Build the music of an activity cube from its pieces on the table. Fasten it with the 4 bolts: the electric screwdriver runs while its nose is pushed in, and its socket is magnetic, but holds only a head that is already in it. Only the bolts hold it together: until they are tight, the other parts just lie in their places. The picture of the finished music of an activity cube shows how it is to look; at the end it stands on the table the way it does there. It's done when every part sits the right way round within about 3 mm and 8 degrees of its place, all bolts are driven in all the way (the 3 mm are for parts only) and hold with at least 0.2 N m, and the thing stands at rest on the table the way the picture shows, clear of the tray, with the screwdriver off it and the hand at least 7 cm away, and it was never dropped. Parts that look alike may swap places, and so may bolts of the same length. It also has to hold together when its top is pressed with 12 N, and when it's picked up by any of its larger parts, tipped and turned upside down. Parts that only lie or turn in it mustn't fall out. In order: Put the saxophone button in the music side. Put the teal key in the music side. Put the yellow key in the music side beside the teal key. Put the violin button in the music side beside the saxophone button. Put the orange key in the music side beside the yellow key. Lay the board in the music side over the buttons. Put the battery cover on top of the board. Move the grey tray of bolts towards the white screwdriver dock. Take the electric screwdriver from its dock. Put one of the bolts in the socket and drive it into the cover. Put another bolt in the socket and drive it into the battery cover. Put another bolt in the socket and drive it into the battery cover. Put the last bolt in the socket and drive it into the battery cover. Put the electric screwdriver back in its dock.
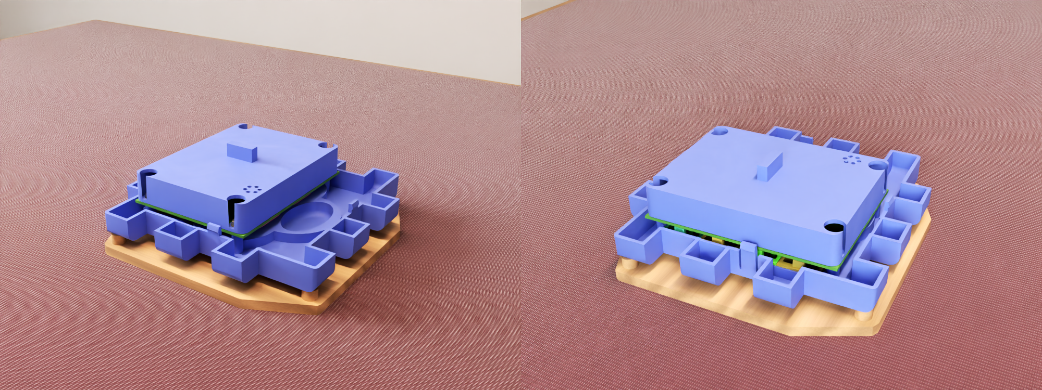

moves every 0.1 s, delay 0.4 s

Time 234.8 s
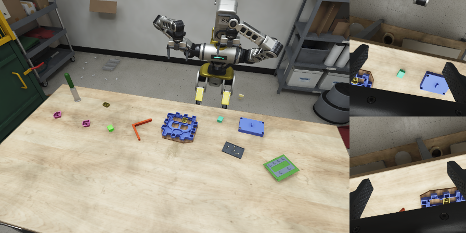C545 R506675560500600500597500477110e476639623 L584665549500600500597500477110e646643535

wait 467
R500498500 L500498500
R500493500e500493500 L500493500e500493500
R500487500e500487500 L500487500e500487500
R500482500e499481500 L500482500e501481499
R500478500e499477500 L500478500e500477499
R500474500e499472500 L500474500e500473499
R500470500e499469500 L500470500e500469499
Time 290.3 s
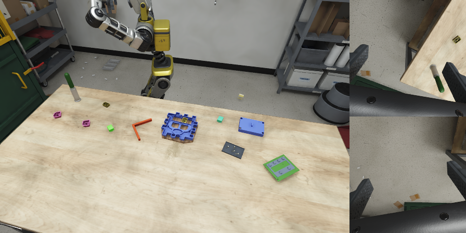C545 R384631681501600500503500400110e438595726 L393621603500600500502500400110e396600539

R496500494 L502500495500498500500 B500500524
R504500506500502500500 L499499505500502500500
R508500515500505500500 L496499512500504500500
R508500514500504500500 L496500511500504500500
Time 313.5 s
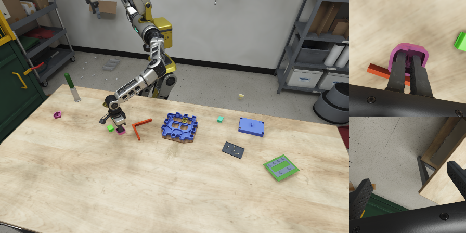C545 R362631629501600501557500417110e388589694 L433725445500600500436500577009e486645488

R500500517500505500500 L472499502500505500500 B500500525
R500500519500506500500 L466500502500506500500 B500500511
R500500520500506500500 L465500503499506500500
R500500517500505500500 L471500503499505500500
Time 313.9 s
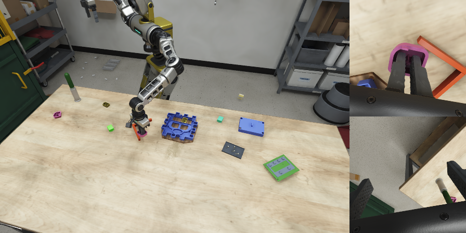C545 R361630616501600501567500426110e379589685 L455725442500600500427500568009e501645492

R501500511500503500500 L482500501500503500500
R501500505 L492500500
L497500500
R500500501
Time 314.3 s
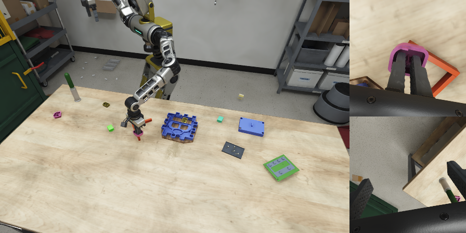C545 R361631621500600501563500422110e377593688 L446725443500600500431500572009e497646491

hold
hold
hold
L500500500
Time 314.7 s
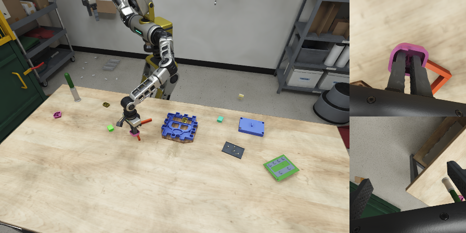C545 R361631623500600500562500421110e377594691 L443725443500600500432500573009e492646491

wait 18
L502500501
L506499502500499500500
L514499504500497500500
L523498506500494500500
L532497508500493500500
L538496511500492500500
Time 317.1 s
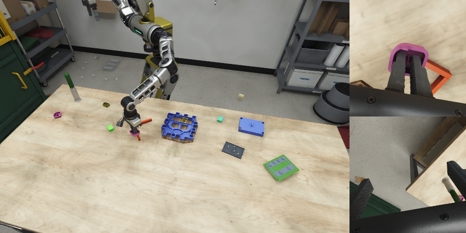C545 R361631623500600501562500421110e377594691 L444725444500600500432500573009e493646491

L541497513501491500500
L542498513501492500500
L543498513500493500500
L544498513500493500500
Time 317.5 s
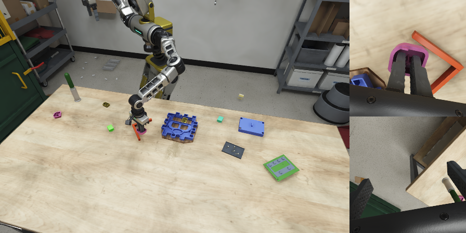C545 R361631623500600501562500421110e377594691 L457724447500600499424501565009e508645494

L544499514500493500500
L544501513501493500500
L544502513501493500500
L544503514500492500500e529505527
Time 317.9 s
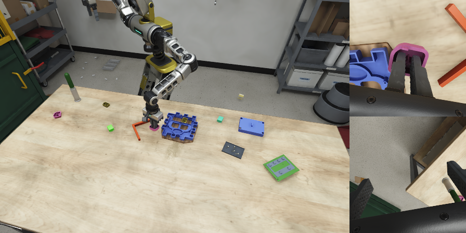C545 R361631623500600501562500421110e377594691 L474723452500600499418500557009e521645499

L543504514500492499500
L542505513500491500500
L539507512500491500500e519502524
L533511511501491500500
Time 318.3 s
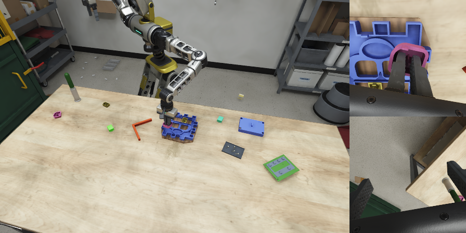C545 R361631623500600501562500421110e377594691 L493723458500600500412500548009e536646510

L525512509500492500500
L516510506500494499500
L508507503500496499500
hold
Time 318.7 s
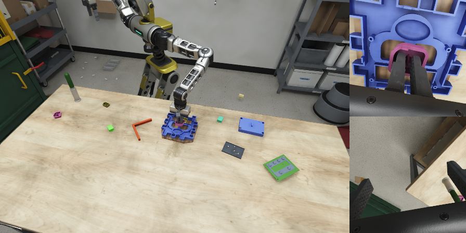C545 R361631623500600501562500421110e377595691 L511726464500600500407500536009e546647521

hold
L500500500
hold
hold
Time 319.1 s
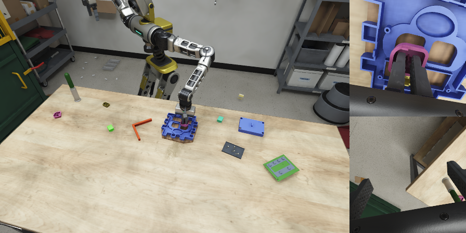C545 R361631623500600501562500421110e377595690 L517730466501600500404501528009e548647525

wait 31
L499502498
L499504497500501500500
L499506496
L499508496500501500500
L498507497
L499504498
L500502500
